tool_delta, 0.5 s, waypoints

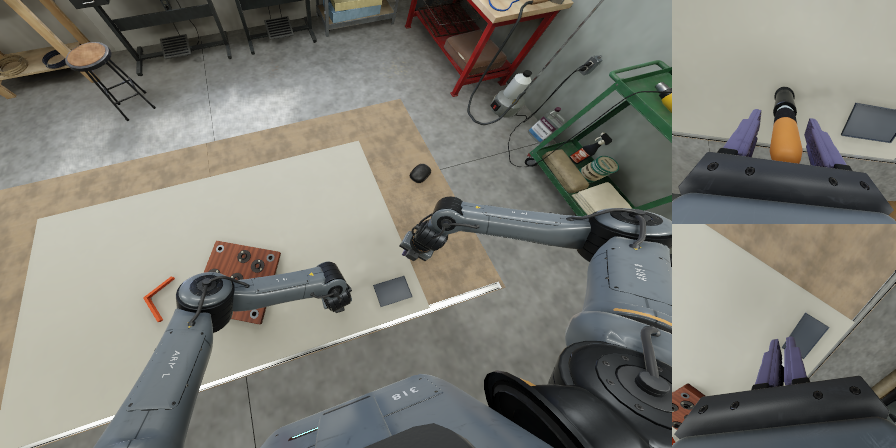R 260 794 195, -1 100 0, 84 1 -54, 9. L 1 888 42, 0 100 1, 96 0 27, 62. Base. Camera 1024, 0 93 36, 100 0 0

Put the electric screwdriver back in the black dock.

R500500500500500500501 L501502449
